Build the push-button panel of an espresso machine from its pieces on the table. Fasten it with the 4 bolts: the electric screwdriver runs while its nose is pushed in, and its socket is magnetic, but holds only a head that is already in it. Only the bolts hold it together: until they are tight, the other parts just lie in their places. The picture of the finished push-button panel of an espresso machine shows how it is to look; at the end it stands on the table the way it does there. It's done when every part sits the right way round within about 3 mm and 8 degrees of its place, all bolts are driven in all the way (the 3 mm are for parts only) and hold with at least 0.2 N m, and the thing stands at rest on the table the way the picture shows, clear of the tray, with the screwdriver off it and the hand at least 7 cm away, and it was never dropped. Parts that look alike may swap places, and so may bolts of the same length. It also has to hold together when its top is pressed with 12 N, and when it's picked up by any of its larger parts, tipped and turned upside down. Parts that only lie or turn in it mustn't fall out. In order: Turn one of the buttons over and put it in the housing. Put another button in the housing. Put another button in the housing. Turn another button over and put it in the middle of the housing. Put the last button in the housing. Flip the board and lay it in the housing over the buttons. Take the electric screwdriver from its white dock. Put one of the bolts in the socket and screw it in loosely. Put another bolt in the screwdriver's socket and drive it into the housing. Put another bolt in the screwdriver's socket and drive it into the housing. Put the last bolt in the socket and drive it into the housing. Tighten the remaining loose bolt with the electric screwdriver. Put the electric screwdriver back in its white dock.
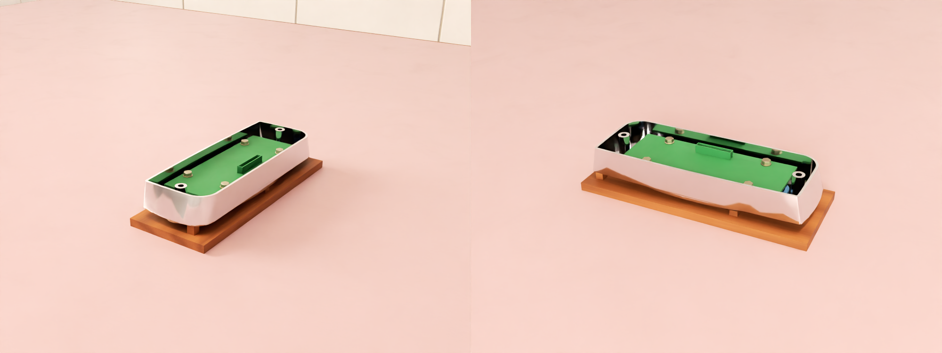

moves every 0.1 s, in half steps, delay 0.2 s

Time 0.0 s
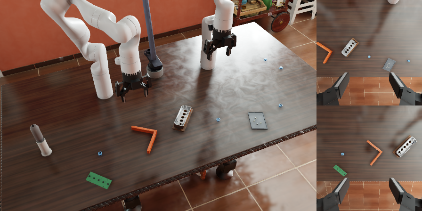C544 R470709475500600500593500537085e402620515 L561696525500600501593500536085e580611601

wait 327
R500500500500500500460 L500500500500500500460
R503498501502504495460 L507504506500496500460
R508496505505512490460 L518510515500488500460
R515492512511524479470 L533516526500480500462
R523486517518536468500 L546522539500472500500
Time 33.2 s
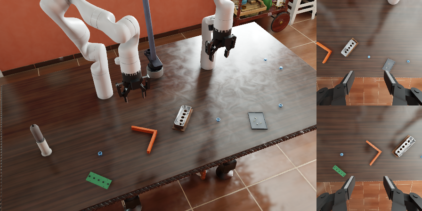C544 R470708475502600501594498535053e401620515 L562697526500600501592500538056e580610601

R527484520526544461500 L563532549500462500500
R530482523532546459500 L574540556500454500500
R529482521536548459500 L578544563500452500500
R530482523539546462500 L579544565498452501500
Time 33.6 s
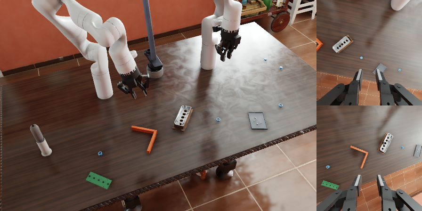C544 R475706479526596511596473507035e393620518 L573702535500600501581499559030e578608610

R530482523544542463500 L581544564498450501500
R528482524546540464500 L583542563500450500500
R528480524551538464500 L581542564500450500500
R530480523553534466500 L580544562500452500500
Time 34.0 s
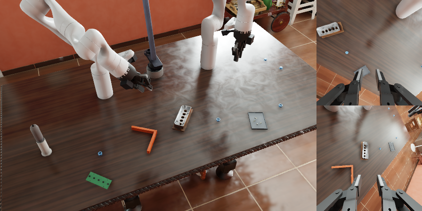C544 R482702484556580522581453466035e381623519 L590712548499600500554500584030e574607620

R529482521556530467500 L580546562500452500500
R530480523559526468500 L580546562500450500500
R530478523559524470500 L578544563501450497500
R529478521561520469500 L577544566501450497500
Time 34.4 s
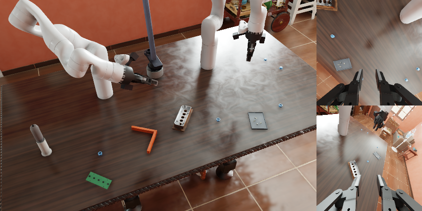C544 R488698489578553532558457431035e368632513 L607722561499600500520500598030e573607622

R527478522562516471500 L576544564499450498500
R525480521562512471500 L576546562500450500500
R520482520553506476500 L575546560500452500500
R516488513538502482500 L578546561499452498500
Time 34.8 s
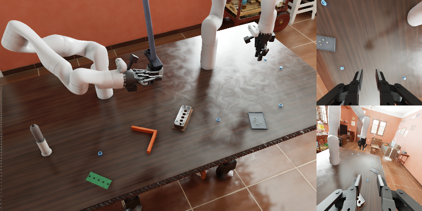C544 R494693493591520536540482410035e358648503 L624732574499600500483500599030e577607621

R510492509522500490500 L578546563501450497500
L576544564502450499500
L578544563500452500500
L580546562499452498500
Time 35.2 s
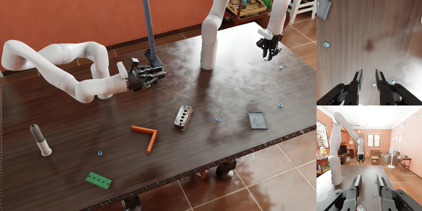C544 R497691496593501537537500407035e353664493 L640742587499600500449499586030e588609617

L580548562499450498500
L581544560501450497500
L580540562502452499500
L575540560500454500500
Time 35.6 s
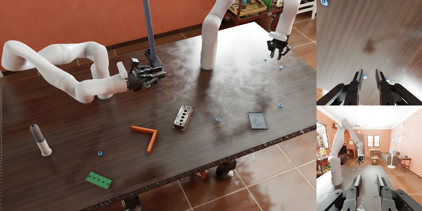C544 R497691496593501537537500407035e353664493 L658751600499600500421499561030e603614615

L562542552499462498500
L543544535499472498500
L527546520499484498500
L515546512501492497500
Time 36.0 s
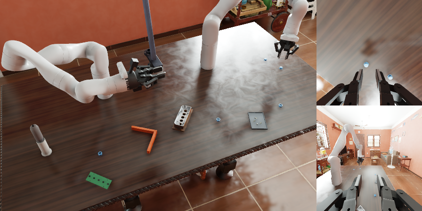C544 R497691496593501537537500407035e353664493 L672760611499600500406499535030e619621615

L506542504501496497500
L502536499
L500524500
L500510500
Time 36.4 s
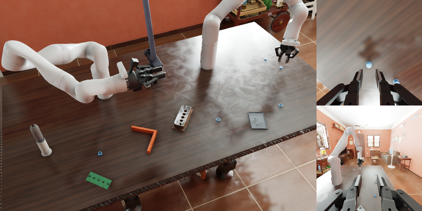C544 R497691496593501537537500407035e353664493 L675770614499600500404499528030e627627615

hold
hold
hold
hold
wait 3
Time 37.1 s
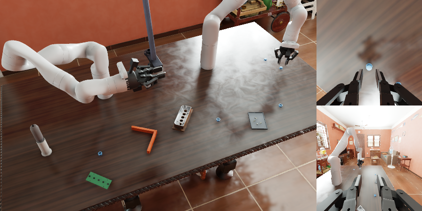C544 R497691496593501537537500407035e353664493 L675772614500600500404500528030e629628615

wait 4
L500508500
L500520500
L498530501
L501528502
L501522502
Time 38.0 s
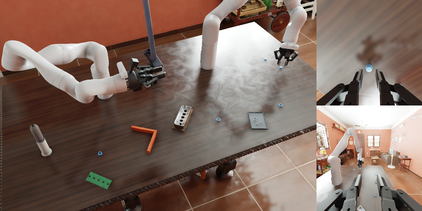C544 R497691496593501537537500407035e353664493 L675775614500600500404500528030e630629615

L500514500
hold
L500502500
hold
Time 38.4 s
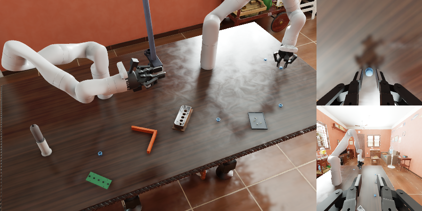C544 R497691496593501537537500407035e353664493 L675779614500600500404500528030e633632615

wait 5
L500498500
hold
hold
L501500502500500500481
hold
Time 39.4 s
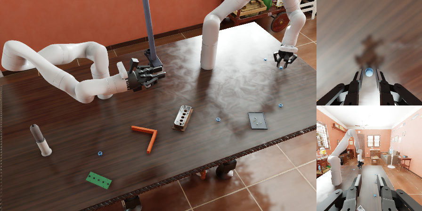C544 R497691496593501537537500407035e353664493 L675779614500600500404500528030e633632615

hold
hold
hold
hold
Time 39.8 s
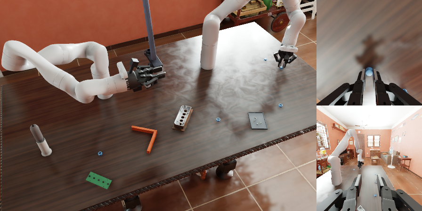C544 R497691496593501537537500407035e353664493 L675779614500600500404500528016e633632615

L499500498500500500494
hold
hold
hold
hold
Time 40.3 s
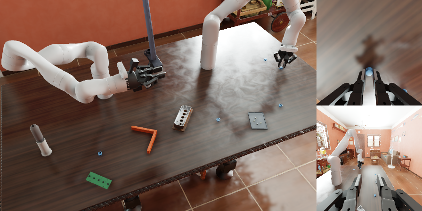C544 R497691496593501537537500407035e353664493 L675779614500600500404500528015e633632615

hold
R500500500500500500495
R508500504 L501488502
R515500507 L501472502
R533502516500500500505 L496452495499502503500
R552504519 L483442487498504507500
R563506526 L459444470494508513500
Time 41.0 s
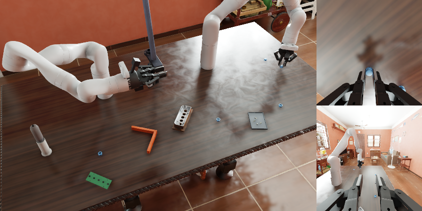C544 R499691497593501537537500407030e354664492 L675775614500600500404500529015e631630615

R563506526e544516463 L434452454492512520500
R549506523 L419458442489514523500
R531502514 L417456435488514526500
R513500506 L414456433486514526500
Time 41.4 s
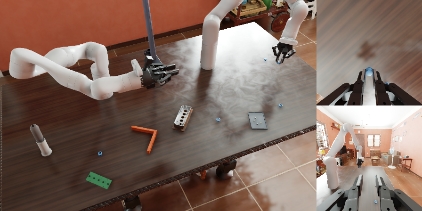C544 R512692502593501538538500407030e362667485 L665763607490599496407492535015e623624616

R506500504 L416456433486516526500
L416456433484516527500
L414454433484516527500
L413454436482514526500
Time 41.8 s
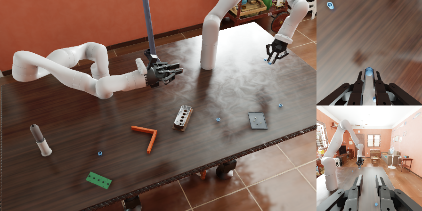C544 R515693503593501537537500407030e365669482 L647754593472595489414480546015e617620617

L413456436481514524500
L413456438481514524500e492496495
L415452435481514524500
L417450435481512524500
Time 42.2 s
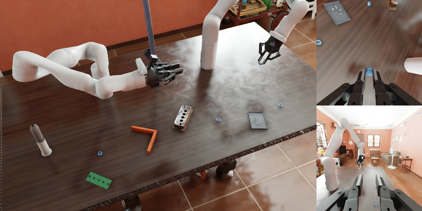C544 R515693503593501537537500407030e365669482 L629744580454587482424472558015e614619617

L415452435479512525500
L415454435479512525500
L415452435478512523500
L415452435478512523500
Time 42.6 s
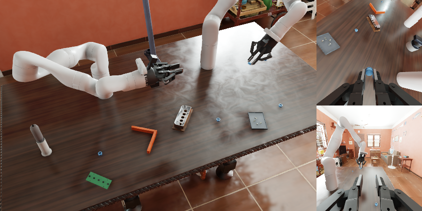C544 R515693503593501537537500407030e365669482 L611733567439576476435469569015e612618616

L415452435477510523500
L417454435477508523500
L419454436477508523500
L419454436476508522500
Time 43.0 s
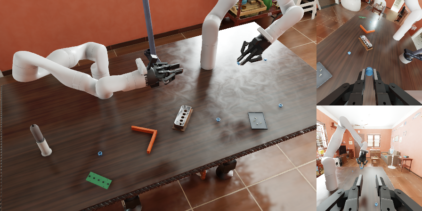C544 R515693503593501537537500407030e365669482 L592723553426560472446471579015e612618614

L417454437476506522500
L415454437476506522500
L415454435476504522500
L417454435474504522500
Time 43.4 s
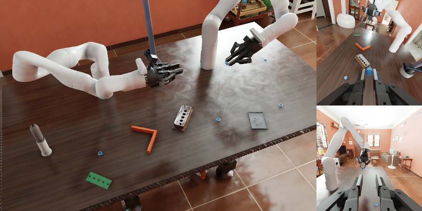C544 R515693503593501537537500407030e365669482 L575713540416543468455477586015e614619611

L415452437473504520500
L415452437475502520500
L417452437475500520500
L422454437476500522500
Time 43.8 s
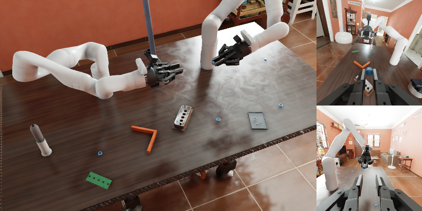C544 R515693503593501537537500407030e365669482 L556703527409524466462487592015e618623605

L424456436476500522500
L427464446480498516500
L434476458487498511500
L447488471494498507500
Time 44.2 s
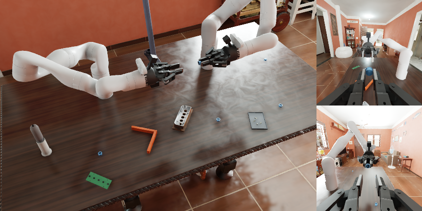C544 R515693503593501537537500407030e365669482 L540693514407505465465497593015e622628595

L461496480497498503500
L479500489
L492502496
hold
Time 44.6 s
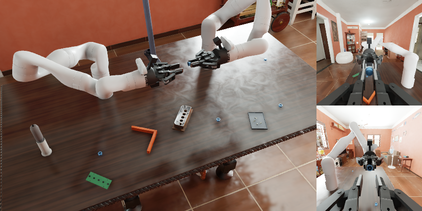C544 R515693503593501537537500407030e365669482 L529690509407499464464500593015e621631587

L500502500
hold
hold
hold
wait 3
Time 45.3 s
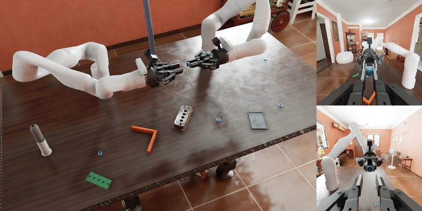C544 R515693503593501537537500407030e365669482 L529690508407499464464500593015e621632586

R503500501
R515498505
R527496509
R534494511
R529496509
R518496508
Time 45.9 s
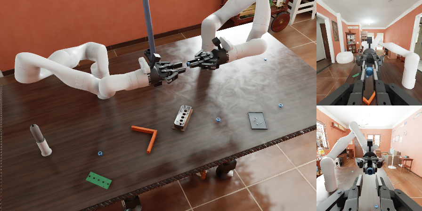C544 R519692504593501537537500407030e368670480 L529690508407499464464500593015e621632586

R510500503
hold
hold
hold
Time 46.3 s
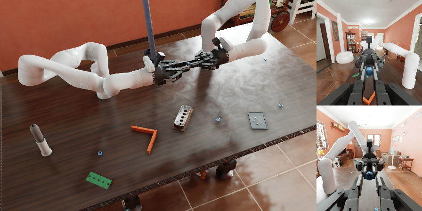C544 R523692506593501537537500407030e372671478 L529690508407499464464500593015e621632586

hold
hold
hold
R500500500500500500482
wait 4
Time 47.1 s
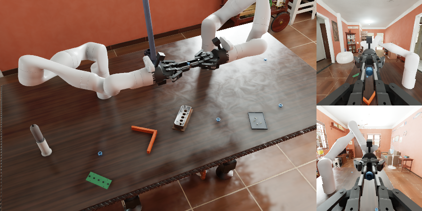C544 R523692506593501537537500407018e372671478 L529690508407499463463500593015e621632586

hold
R500500500500500500493
R500500500500500500504
hold
hold
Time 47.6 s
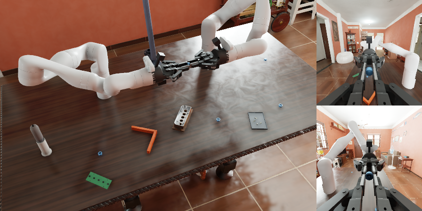C544 R523692506593501537537500407018e372671478 L529690508407499464464500593015e621632586

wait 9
L500500500500500500515
hold
hold
hold
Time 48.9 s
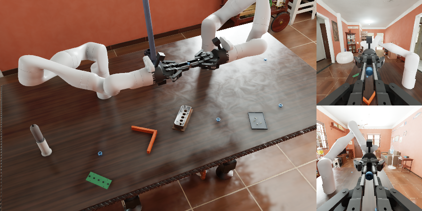C544 R523692506593501537537500407018e372671478 L529690508407499464464500593015e621632586

hold
hold
hold
L513500506
L528500511
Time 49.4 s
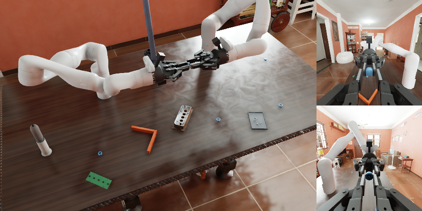C544 R523692506593501537537500407018e372671478 L529690508407499464464500593031e621632586

L556502520504500499500
L577506529509500497500e504486539
R490502497 L594524530520500491500e488476538
R480506492496500501500 L593542528531500485500
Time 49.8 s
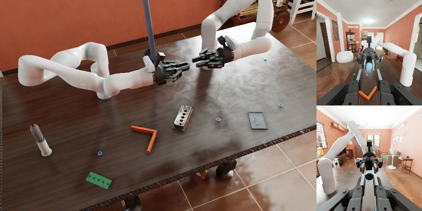C544 R523692506593501537537500407018e372671478 L537691512407501463463499593031e622631590

R479522490488500509500 L591552522540496481500
R490538495477498519500 L588556519544494480500
R496558495466496529500e538384552 L589558516546492479500
R499580496456494537500 L595562516549490478500
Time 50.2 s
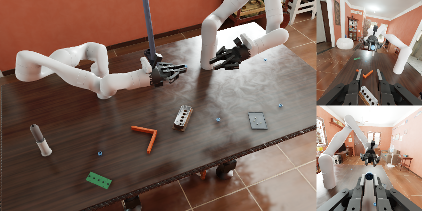C544 R519695504593507537537496407018e370668481 L557700517409520463460481590031e620626597

R501594497450490544500 L597564516551486475500
R502600495447486547500 L597564516548484474500
R500596494448484549500 L597562516545482473500
R498592494451480548500 L599560515545478473500
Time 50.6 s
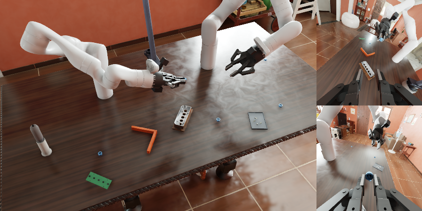C544 R519712503584543534546479414018e381644492 L577713520417546467448460575031e616623598

R496586495455480546500 L594556513542476474500
R495578493461480544500 L586554513537478474500
R498572494465480543500 L577552512533478475500
R499570496466478542500 L574550511530478476500
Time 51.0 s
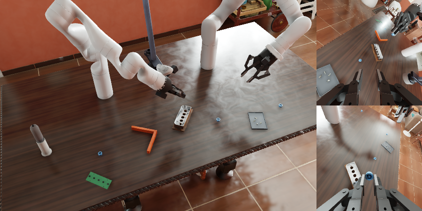C544 R518732502559577525566471431018e408626505 L597725523433569473429451551031e613623596

R498572501468476541500 L577550512529476475500
R498574501471476543500 L578550514529474475500
R498582501472474546500 L586556515530470472500
R499584498476476545500 L597562516531466467500
